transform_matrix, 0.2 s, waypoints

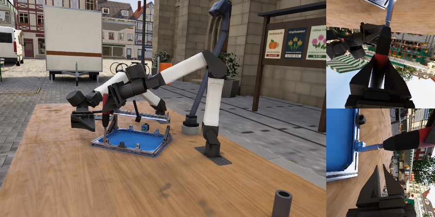R 527 66 83, 7 95 -31, 3 31 95, 13. L 477 92 172, 83 -41 -38, 45 90 0, 31. Camera 655 1112 408, -39 -90 -21, -92 39 5
right matrix: -0.997 0.028 0.072 0.527 0.077 0.310 0.948 0.066 0.005 0.950 -0.311 0.083; gripper: 0.013
left matrix: -0.338 0.445 0.829 0.477 0.168 0.895 -0.413 0.092 -0.926 -0.001 -0.378 0.172; gripper: 0.031

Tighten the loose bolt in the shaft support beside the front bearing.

right matrix: -0.997 0.029 0.074 0.527 0.079 0.310 0.947 0.066 0.005 0.950 -0.311 0.084
left matrix: -0.363 0.443 0.820 0.481 0.186 0.896 -0.402 0.089 -0.913 0.006 -0.408 0.166; gripper: 0.021
